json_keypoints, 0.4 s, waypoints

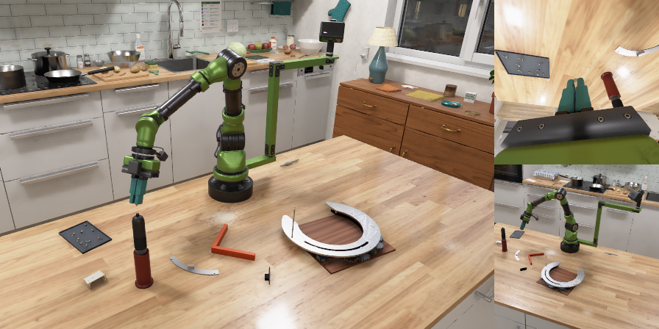R 104 -412 151, 19 -33 -93, 83 55 -2, 6. Camera 1101 -796 747, -71 56 -42, 61 79 3
{"arm": {"points": [81.3, -372.5, 261.8, 93.3, -419.1, 151.1, 115.1, -404.7, 150.5]}}

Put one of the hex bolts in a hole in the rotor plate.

{"arm": {"points": [203.4, -290.2, 267.3, 214.6, -315.9, 150.2, 227.2, -299.8, 149.6]}}
